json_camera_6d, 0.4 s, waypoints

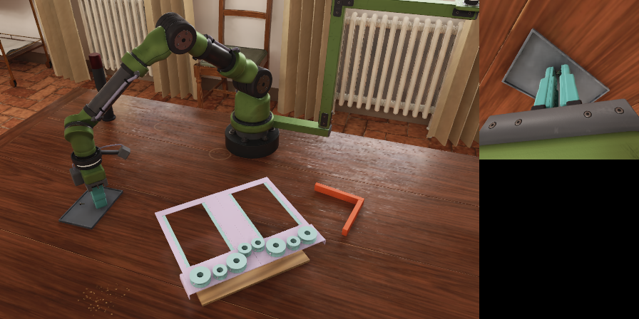R -364 107 1064, 2 81 59, 52 49 -70, 10. Camera 1478, -1 -81 -58
{"arm": {"position": [-0.364, 0.107, 1.064], "rotation": [0.852, -0.319, 0.415, 0.523, 0.492, -0.695], "gripper": 0.010}}

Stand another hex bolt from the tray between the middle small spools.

{"arm": {"position": [-0.364, 0.105, 1.063], "rotation": [0.852, -0.319, 0.415, 0.523, 0.493, -0.695], "gripper": 0.007}}
